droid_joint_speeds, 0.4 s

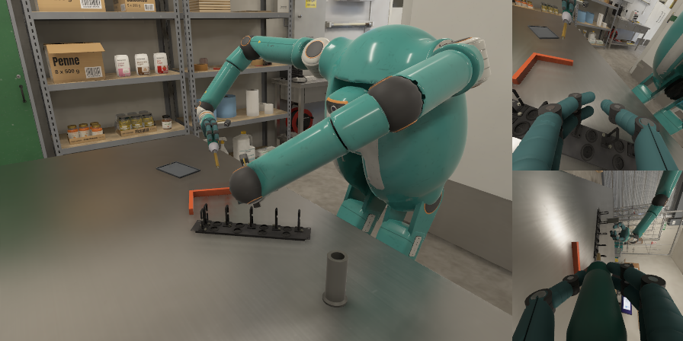R joints 53 97 -90 87 15 69 42, 380 -391 891, 29 91 -31, 9 30 95, 26, tips 0 -23 145, 12 20 146, -12 21 146. L joints 94 37 -105 65 -8 69 168, 438 -9 864, -53 -71 -47, -85 48 23, 8, tips 0 13 146, 12 -12 147, -12 -13 147. Torso joints 460. Base. Camera 889 732 1259, -48 -80 -36, -85 52 -2

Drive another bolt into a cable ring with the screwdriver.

[0.46, -0.20, -0.02, 0.21, -0.60, 0.16, 0.10, 0.91, 0.000, 0.000, 0.000, 0.000, 0.000, 0.000, 0.000, 0.000, 0.000, -0.03, -0.03, 0.00, -0.04, 0.00, 0.02, -0.01, 0.93, 0.000, 0.000, 0.000, 0.000, 0.000, 0.000, 0.000, 0.000, 0.000, 0.005, 0.000, 0.000, 0.000]
